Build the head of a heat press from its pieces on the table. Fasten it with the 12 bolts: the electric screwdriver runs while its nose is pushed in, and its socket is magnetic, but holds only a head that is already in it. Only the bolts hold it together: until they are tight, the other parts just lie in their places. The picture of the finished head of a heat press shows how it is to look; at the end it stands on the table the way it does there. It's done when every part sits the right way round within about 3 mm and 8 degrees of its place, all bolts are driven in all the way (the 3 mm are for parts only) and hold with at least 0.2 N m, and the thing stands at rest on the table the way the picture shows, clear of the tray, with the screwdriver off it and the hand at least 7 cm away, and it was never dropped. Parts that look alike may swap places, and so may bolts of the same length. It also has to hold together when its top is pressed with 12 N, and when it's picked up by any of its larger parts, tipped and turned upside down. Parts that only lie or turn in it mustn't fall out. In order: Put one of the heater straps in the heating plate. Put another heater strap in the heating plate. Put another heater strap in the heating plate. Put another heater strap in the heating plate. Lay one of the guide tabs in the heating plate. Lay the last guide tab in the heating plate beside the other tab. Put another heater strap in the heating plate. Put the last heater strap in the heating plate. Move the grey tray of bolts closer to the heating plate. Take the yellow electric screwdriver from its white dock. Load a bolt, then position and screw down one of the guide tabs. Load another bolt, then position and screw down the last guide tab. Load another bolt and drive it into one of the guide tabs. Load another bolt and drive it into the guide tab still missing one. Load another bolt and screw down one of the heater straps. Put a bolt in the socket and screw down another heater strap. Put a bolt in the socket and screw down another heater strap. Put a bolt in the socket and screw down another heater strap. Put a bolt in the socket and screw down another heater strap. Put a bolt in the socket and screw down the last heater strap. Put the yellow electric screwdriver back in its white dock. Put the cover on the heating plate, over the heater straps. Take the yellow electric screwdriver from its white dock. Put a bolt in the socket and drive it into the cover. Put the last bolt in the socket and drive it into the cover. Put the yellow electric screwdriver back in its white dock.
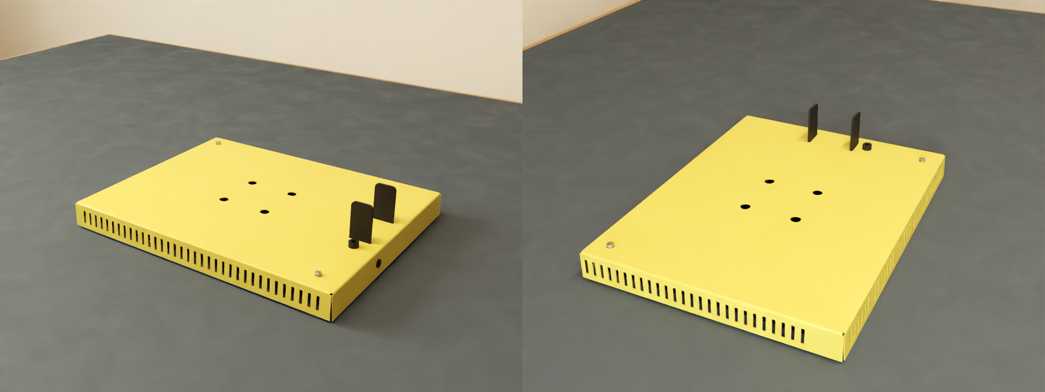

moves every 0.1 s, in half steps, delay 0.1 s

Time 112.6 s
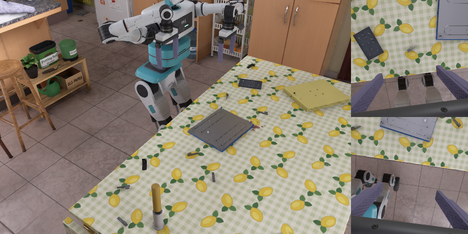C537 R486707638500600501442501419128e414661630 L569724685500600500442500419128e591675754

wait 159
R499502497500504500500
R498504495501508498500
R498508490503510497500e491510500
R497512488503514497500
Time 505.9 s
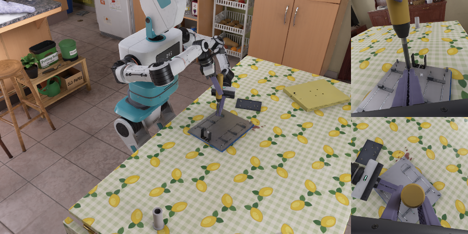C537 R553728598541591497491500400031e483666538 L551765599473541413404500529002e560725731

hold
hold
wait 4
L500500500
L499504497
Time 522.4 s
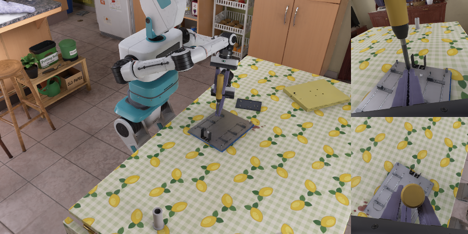C537 R550728595483591463409500541031e504669572 L550765599474540412404500529002e560725731

R499498502499530497500
R500498500499510497500
hold
hold
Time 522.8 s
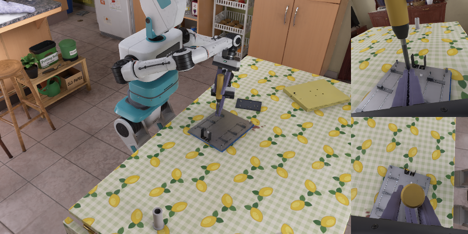C537 R549728596477591466418500557031e505670574 L550765599474540412404500529002e560725731

hold
hold
hold
hold
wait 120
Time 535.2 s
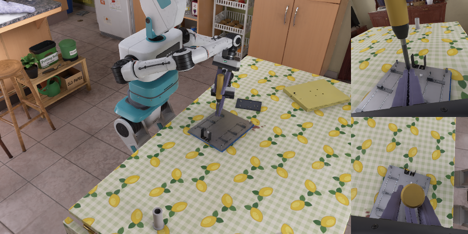C537 R549728595477591466418500557031e505670574 L550765599474540412404500529002e560725731

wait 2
R503498499503492499500 L500510500
R503496499505478498500e490480487 L499522502
R503494499508462497500e481458485 L504524511
R504494502510450498500e473446482 L510520522
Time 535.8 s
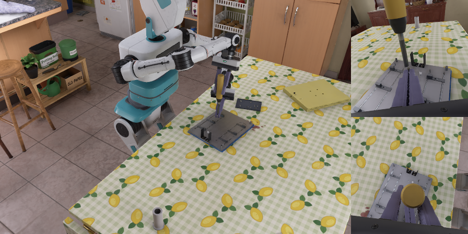C537 R550728595482592466412500547031e504668573 L550768599473540412404500529002e560726731

R504494502509444500500e476456476
R502492501509442500500 L504498502
R504492502505440498500 L497492488
R505492502503440497500 L494488480
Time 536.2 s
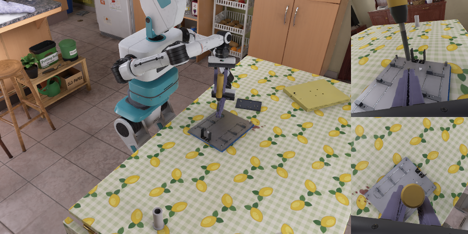C537 R551727595498595468400500505031e499659567 L552770601473540412404500529002e558726733

R504492502501442498500 L496490485
R504494500498442499500
R504492500495440498500
R505492502493442497500
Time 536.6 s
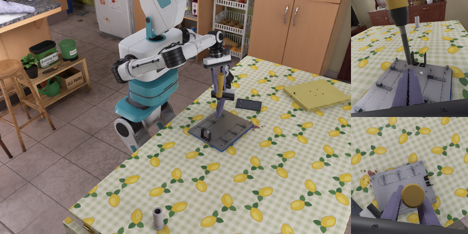C537 R552726596515594470408502460031e495658559 L551768599473540412404500529002e560726731

R504492502493448497500
R502498501493458497500e483494479
R502510501495472498500
R502520501496486498500
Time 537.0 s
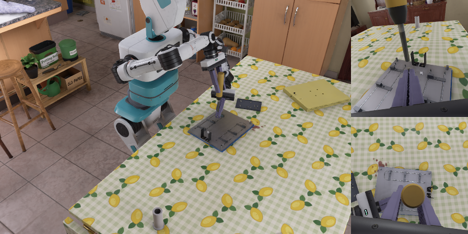C537 R553726596528592473429501430031e491657554 L551768599473540412404500529002e560726731

R502516501500494500500
hold
hold
hold
